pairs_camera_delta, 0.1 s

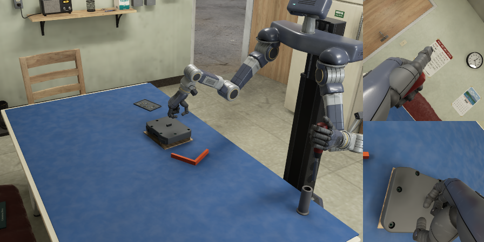R -8 -20 1892, 21 78 59, -95 30 -6, 9, tips 18 30 106, 18 64 108, 7 43 74, -10 40 66, -21 39 59. L 435 19 1327, -93 -34 16, 23 -19 95, 0, tips 69 -94 79, 22 -52 92, 5 -41 84, -11 -36 73, -29 -44 75. Base. Camera 1728, 2 -89 -45

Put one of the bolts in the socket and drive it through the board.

R: position x=+1 y=+0 z=-1 grip=+1 thumb thumb_x=+0 thumb_y=+0 thumb_z=+0 index index_x=+0 index_y=+0 index_z=+0 middle middle_x=+0 middle_y=+0 middle_z=+0 ring ring_x=+0 ring_y=+0 ring_z=+0 little little_x=-1 little_y=+0 little_z=+0 | L: position x=+1 y=+0 z=-1 rotation rx=-0.2 ry=+0.1 rz=-0.3 grip=+1 thumb thumb_x=-4 thumb_y=-1 thumb_z=+1 index index_x=+0 index_y=+2 index_z=-4 middle middle_x=+0 middle_y=+0 middle_z=-6 ring ring_x=+0 ring_y=+0 ring_z=-5 little little_x=+0 little_y=+0 little_z=-2 | base forward=+6 left=-10 turn_left=+0.0
